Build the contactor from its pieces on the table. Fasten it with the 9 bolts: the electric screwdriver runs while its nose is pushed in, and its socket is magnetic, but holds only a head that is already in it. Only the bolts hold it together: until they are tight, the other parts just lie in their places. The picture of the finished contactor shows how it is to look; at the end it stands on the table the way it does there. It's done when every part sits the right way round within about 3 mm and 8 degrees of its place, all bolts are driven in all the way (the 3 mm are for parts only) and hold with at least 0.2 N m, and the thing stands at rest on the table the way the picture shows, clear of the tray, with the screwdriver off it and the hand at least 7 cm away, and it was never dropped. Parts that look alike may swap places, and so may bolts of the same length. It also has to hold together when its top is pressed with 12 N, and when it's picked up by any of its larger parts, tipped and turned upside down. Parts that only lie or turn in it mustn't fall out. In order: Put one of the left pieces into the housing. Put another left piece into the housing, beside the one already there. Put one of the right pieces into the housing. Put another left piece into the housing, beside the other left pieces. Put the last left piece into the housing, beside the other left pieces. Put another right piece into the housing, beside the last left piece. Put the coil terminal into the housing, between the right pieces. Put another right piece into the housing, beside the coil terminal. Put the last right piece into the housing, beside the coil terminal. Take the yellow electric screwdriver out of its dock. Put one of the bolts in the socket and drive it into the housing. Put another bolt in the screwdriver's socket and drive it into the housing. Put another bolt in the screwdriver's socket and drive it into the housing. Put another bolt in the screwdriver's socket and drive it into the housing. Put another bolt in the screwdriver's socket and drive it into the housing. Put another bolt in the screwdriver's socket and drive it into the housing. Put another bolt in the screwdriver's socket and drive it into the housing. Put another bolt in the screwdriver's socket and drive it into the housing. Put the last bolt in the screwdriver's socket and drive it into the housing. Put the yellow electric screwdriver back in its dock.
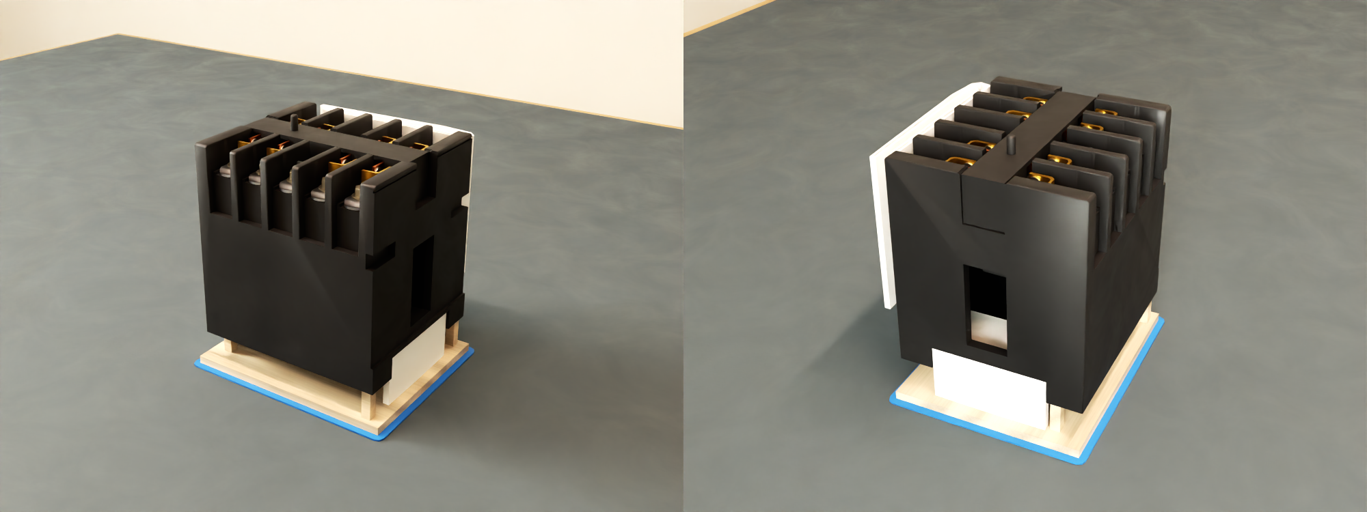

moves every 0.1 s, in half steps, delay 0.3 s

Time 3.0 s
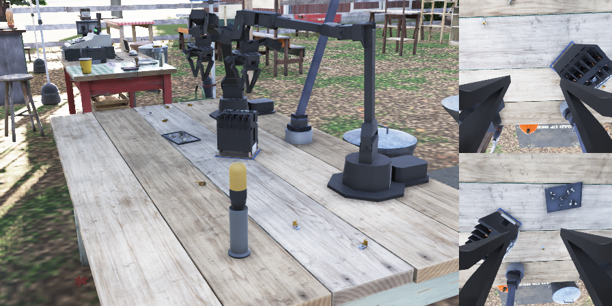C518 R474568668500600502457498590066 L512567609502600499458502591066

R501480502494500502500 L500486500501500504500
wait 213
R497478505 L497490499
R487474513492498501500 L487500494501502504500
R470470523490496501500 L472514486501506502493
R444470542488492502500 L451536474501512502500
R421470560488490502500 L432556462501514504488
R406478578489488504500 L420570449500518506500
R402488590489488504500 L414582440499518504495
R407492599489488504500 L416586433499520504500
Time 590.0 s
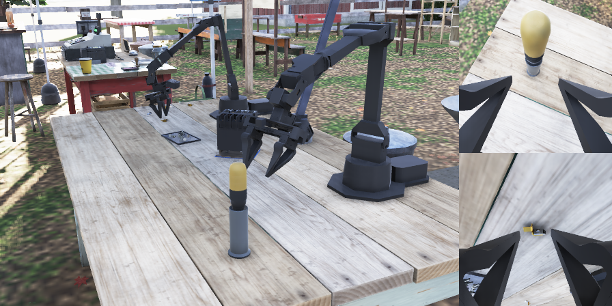C518 R422624759518598488547502588041 L518588490464586463425497566062

R503514495
R503512495
R503508497
R501504497
hold
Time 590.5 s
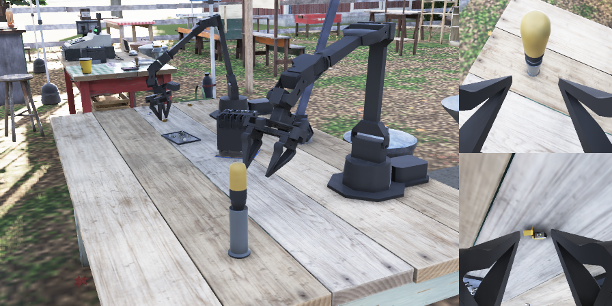C518 R422627759517598487548503588041 L518588490464586463425497566062

hold
R499498496
hold
hold
hold
hold
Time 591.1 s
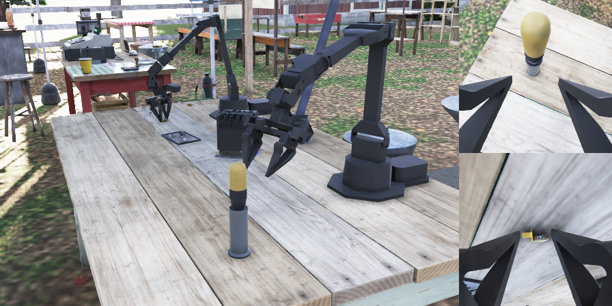C518 R422628759518598487548503588041 L518588490464585463425497566062

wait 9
R499496496
hold
hold
R499496496498500501487
hold
hold
hold
R497494499501498502493
hold
hold
hold
hold
hold
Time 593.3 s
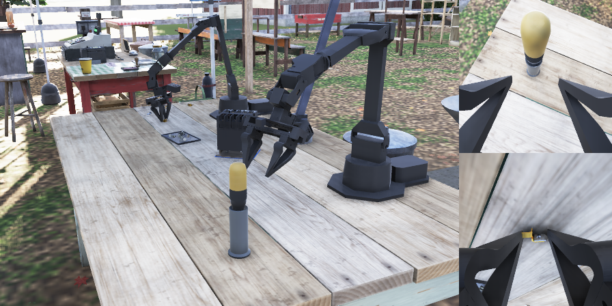C518 R423628758518598487548503588032 L518588490464585462425497566062

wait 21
R495492497499500503500
R492480496499500504500
R487466494500504506500
R485450488504508505500
R482436477509516503500
R481436462520530497500
R485444450532544494500
R488456441542556492500
R493470437550562492500
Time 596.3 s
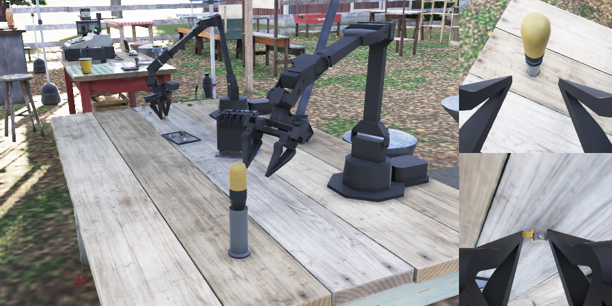C518 R422623757520598491556497583031 L518588490464585462425497566062

R496478438558566495500
R496482438562568502500
R498484437567568511500
R500488437570568519500
R504496435573566528500
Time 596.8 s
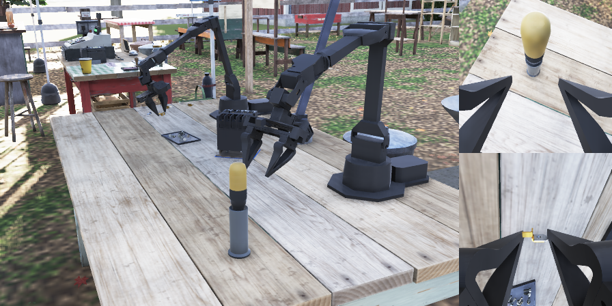C518 R422618746527595514585469543031 L518588490464585462425497566062

R509504438575564534500
R514516441575558540500
R516522448570550540500
R515524457556536536500
R510518467541524528500
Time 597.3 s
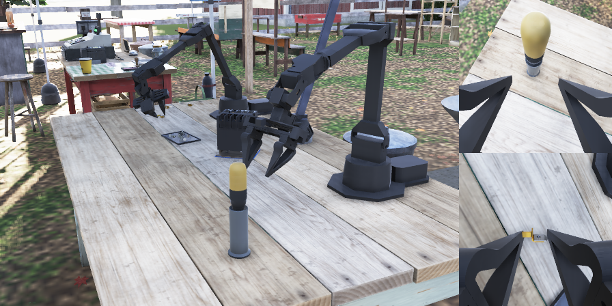C518 R425620735527583548596479482031 L518588490464585462425497566062

R501508478523512520500
hold
R493492492
R494490494
hold
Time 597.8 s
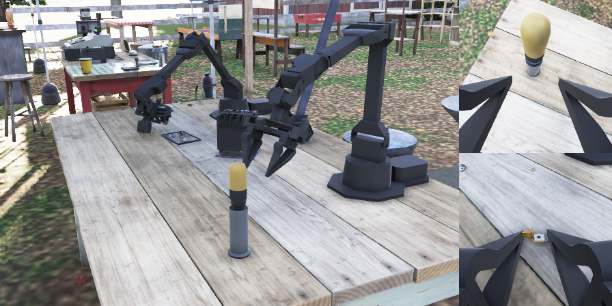C518 R428625729524571566593503463031 L518588490464585462425497566062

hold
R496490493499500503500
hold
hold
hold
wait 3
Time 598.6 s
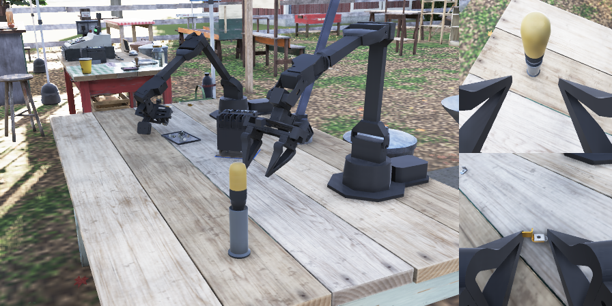C518 R428626730524570567593503463031 L518588490464585462425497566062

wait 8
R494490494
R494496494
R492502494
R492510496
R492510496497500503509
R492506496
R493502498499502503515
R493498498499502503510
hold
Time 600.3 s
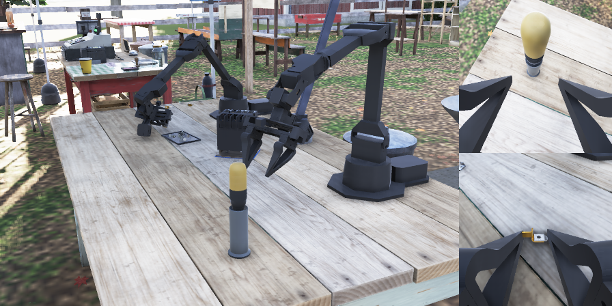C518 R428628729524571566593503463032 L518588490464585462425497566062

hold
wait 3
R492492496497502505505
hold
hold
R493490498499500503497
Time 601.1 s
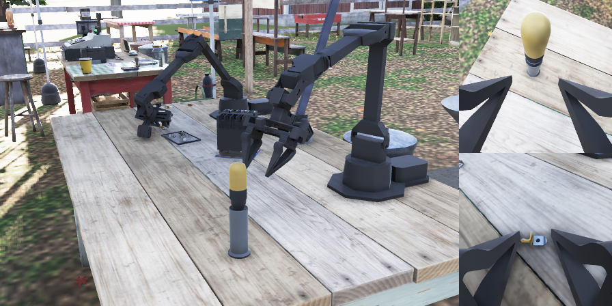C518 R428629730524570567593503463042 L518588490464585462425497566062

hold
hold
hold
hold
hold
